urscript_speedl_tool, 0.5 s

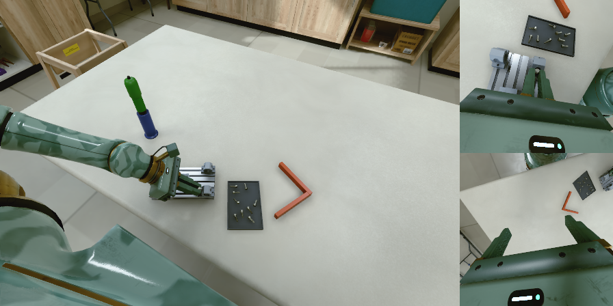R 309 136 94, 0 100 1, -87 0 50, 110. L -95 557 307, 71 71 1, 1 1 -100, 8. Base. Camera 603, 0 79 61, 100 0 0

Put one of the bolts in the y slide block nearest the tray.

speedl(in_tool([0.000, 0.000, 0.000, 0.00, 0.00, 0.00]), a=5) # right
rq_move(0) # right
speedl(in_tool([0.004, 0.003, -0.002, 0.00, 0.00, 0.00]), a=5) # left
rq_move(254) # left
set_base([0.000, 0.000, 0.000])
